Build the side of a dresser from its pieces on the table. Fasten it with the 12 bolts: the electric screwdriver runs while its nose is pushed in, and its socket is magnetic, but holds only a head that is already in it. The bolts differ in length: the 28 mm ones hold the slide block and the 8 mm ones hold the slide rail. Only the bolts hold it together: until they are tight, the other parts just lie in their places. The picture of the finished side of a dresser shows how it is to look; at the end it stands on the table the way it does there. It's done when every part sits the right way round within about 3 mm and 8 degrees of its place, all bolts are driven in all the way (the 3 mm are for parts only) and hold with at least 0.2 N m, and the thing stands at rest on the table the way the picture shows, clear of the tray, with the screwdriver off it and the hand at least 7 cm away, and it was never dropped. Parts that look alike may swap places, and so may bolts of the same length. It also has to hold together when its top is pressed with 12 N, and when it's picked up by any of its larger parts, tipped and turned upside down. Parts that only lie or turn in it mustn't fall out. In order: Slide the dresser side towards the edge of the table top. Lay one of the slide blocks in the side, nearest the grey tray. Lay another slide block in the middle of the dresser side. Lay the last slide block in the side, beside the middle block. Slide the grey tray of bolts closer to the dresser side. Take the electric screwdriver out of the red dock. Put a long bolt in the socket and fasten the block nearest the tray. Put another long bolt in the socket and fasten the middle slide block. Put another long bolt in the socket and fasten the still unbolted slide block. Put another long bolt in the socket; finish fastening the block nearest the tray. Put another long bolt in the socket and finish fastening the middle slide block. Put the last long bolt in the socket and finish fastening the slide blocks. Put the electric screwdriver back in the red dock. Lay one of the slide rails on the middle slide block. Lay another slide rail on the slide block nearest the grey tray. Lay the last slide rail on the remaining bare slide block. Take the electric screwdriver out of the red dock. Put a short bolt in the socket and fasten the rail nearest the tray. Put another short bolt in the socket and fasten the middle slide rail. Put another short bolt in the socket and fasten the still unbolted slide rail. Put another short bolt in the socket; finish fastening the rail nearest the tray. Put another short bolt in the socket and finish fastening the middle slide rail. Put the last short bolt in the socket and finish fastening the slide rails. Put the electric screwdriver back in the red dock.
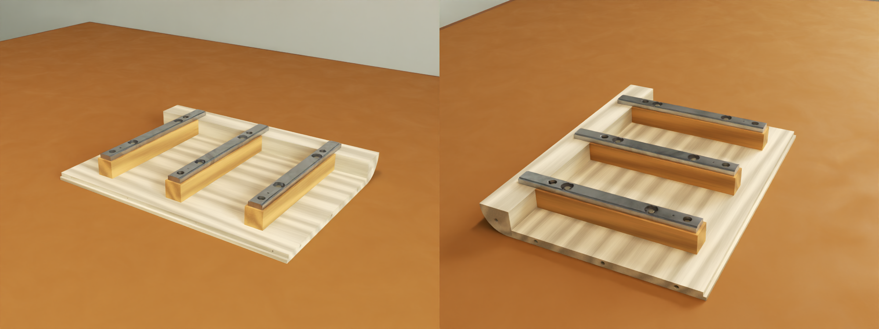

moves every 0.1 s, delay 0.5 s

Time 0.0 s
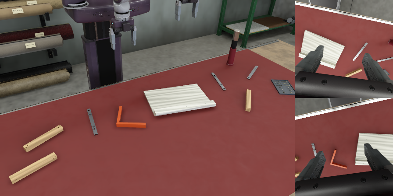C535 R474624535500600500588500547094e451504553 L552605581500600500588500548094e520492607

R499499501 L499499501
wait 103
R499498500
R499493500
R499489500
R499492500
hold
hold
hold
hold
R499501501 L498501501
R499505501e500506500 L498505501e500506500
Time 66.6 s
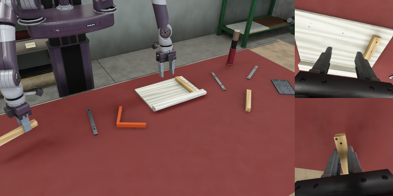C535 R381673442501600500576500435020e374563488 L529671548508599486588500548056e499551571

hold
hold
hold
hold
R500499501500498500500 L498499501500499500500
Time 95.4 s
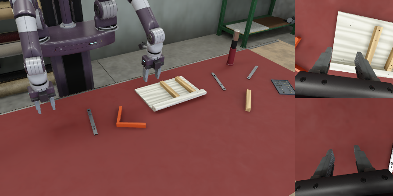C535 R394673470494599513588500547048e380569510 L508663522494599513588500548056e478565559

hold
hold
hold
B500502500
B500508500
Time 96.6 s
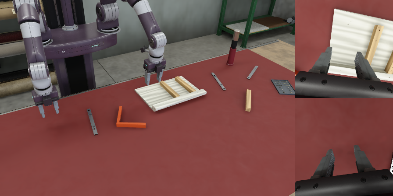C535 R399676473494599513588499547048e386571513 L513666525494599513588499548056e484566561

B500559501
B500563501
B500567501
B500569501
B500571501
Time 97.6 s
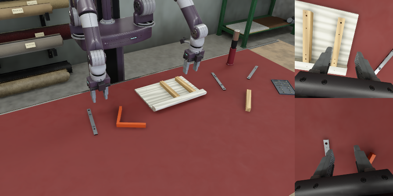C535 R457676504494599513588500548048e440570542 L571666557494599513587499549056e538566591

B500563500
B500559501
B500555501
B500550501
B499543501
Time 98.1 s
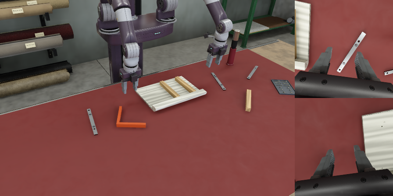C535 R487676521493599512588500548048e473570560 L601667574493599513587500549056e572566610

B499536500
B500530500
B501523500
B500515500
B500508500
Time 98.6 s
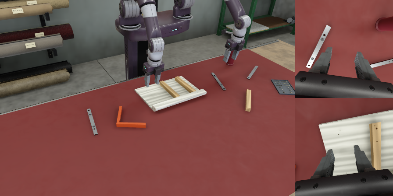C535 R513676535493599512587500548048e499570574 L626667588493599513587500549056e597566624

hold
hold
hold
hold
hold
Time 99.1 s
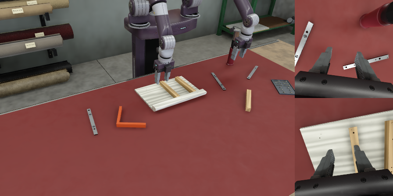C535 R522676540493599512587500548048e508570580 L636667593493599513587500549056e606566629

hold
hold
hold
hold
hold
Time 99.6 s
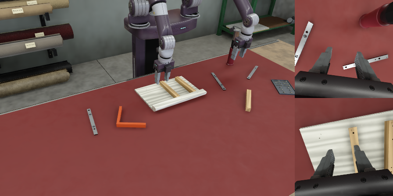C535 R522676540493599512587500548048e508570580 L636667593493599513587500549056e606566629

L500499501500500500538
L498499494498493500500
L495499485496482499500e502496493
Re500501499 L491499476495472499500
L487499468493465500500e498496490
Re500503501 L484499466492462502500
L485497464492461503500
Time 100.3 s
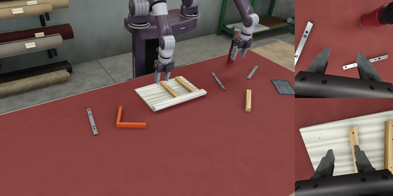C535 R522676540493599512587500548048e508570580 L635666592493599511585500553093e606567629

L485500465492461504500
L487497463492462506500
L486499464493462508500
L486499464493462509500
L486498464493462511500
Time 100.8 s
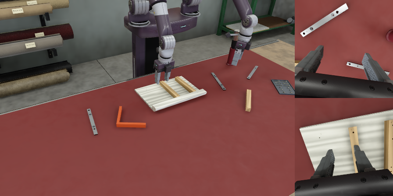C535 R522676540493599512587500548048e508571580 L628667574489599493530510595094e605566625

L486497464493463512500
L486497465493463514500
L485497466493464516500
L487496467494466516500
L488496468495469516500
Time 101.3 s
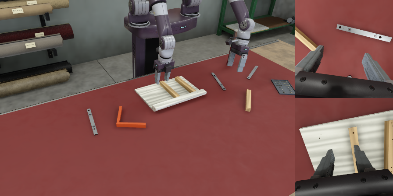C535 R522676540493599512587500548048e508570580 L621667556486596475465519592094e602569619

L490497473495475514500
L493498481496482510500
L496498490497490506500
L498498497
hold
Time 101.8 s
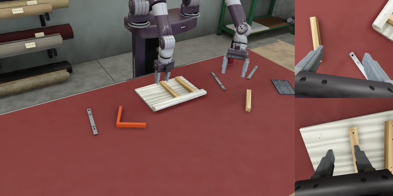C535 R522676540494599512587500548048e508570580 L613666537483588456413508549094e600573614

L500498501500500500500
hold
hold
hold
hold
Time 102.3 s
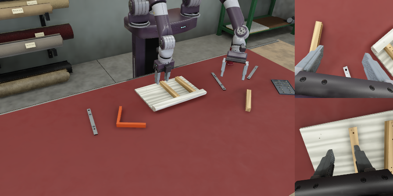C535 R522676540494599512587500548048e508570580 L611665532482585450406500533094e599575612

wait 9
L501500501500500500460
L512505499500500500460
L526511497500499500471
L537518494
L543522493
L541523495
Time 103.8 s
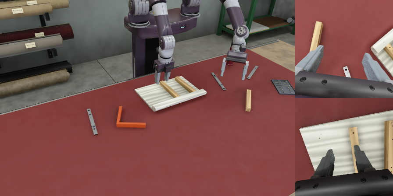C535 R522676540494599512587500548048e508570580 L611665532482585450406500533073e600575612

L534521498498499499500
L523518499
L512515499
L505509499
L501503500
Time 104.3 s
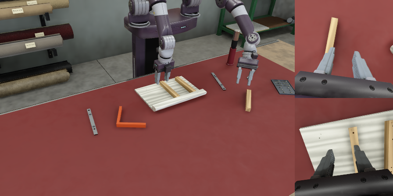C535 R522676540494599512587500548048e508570580 L630675528482585451405499532044e611591609

hold
L499499501500500500500
hold
hold
hold
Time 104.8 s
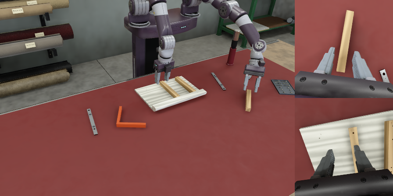C535 R522676540494599512587500548048e508570580 L637682527483585450405500532044e614601609

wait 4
L499505502
L499512503
L499513503
L500510501
L500506501
